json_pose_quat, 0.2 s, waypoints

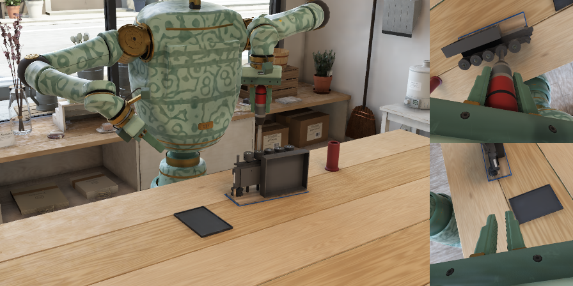R 431 -330 197, 13 69 -71, 98 -18 0, 14. L 463 -16 263, 1 1 -100, -65 -76 -1, 31. Base. Camera 1655 -979 680, -78 53 -32, 56 83 1
{"right": {"position": [0.431, -0.330, 0.197], "rotation": [0.243, -0.709, -0.594, -0.292], "gripper": 0.014}, "left": {"position": [0.463, -0.016, 0.263], "rotation": [0.005, -0.937, 0.349, -0.001], "gripper": 0.031}, "base": [0.000, 0.000, 0.000]}

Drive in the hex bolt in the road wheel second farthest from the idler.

{"right": {"position": [0.432, -0.330, 0.197], "rotation": [0.242, -0.707, -0.595, -0.296]}, "left": {"position": [0.463, -0.016, 0.293], "rotation": [0.004, -0.939, 0.345, 0.002], "gripper": 0.000}, "base": [0.000, 0.000, 0.001]}
